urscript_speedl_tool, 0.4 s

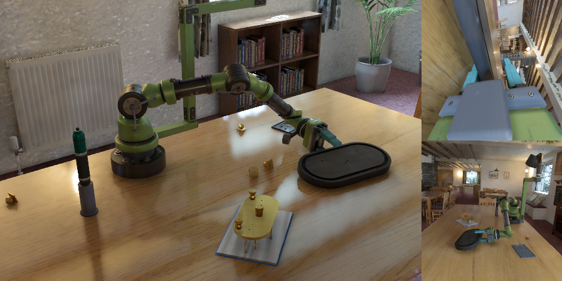R 367 676 1381, 45 18 -87, 8 -98 -16, 54. Camera 718, -1 42 91, 100 2 0

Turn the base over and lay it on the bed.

speedl(in_tool([0.000, -0.001, 0.010, 0.03, -0.01, -0.01]), a=5)
rq_move(214)
